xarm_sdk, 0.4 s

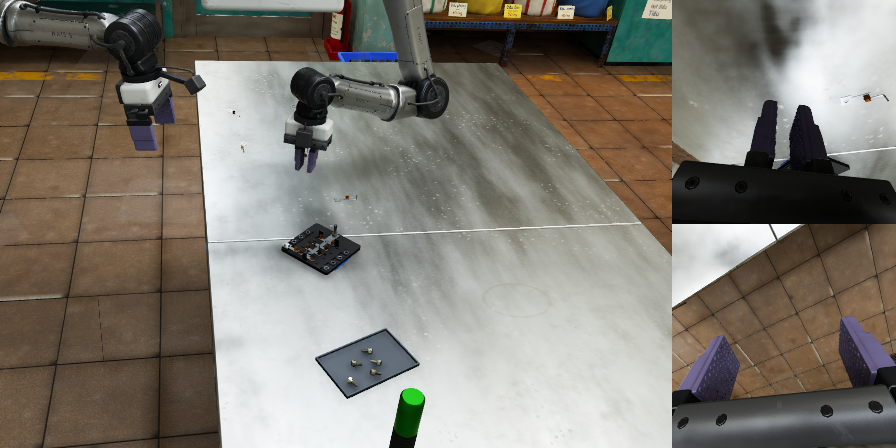R 385 -249 241, 5 15 -99, 95 -31 0, 94. L 232 62 69, 10 -4 -99, 43 90 0, 16. Base. Camera 1542 -202 867, -79 21 -58, 19 98 9
right.set_servo_cartesian([384.8, -248.6, 241.4, 179.9, -8.9, 72.0])
right.set_gripper_position(850)
left.set_servo_cartesian([231.7, 61.6, 69.0, 179.8, 6.0, 154.8])
left.set_gripper_position(145)
base.move(0.0, 0.0, 0.0)

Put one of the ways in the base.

left.set_servo_cartesian([241.2, 83.3, 76.6, 179.9, 6.0, 144.4])
base.move(0.2, 0.0, 0.0)
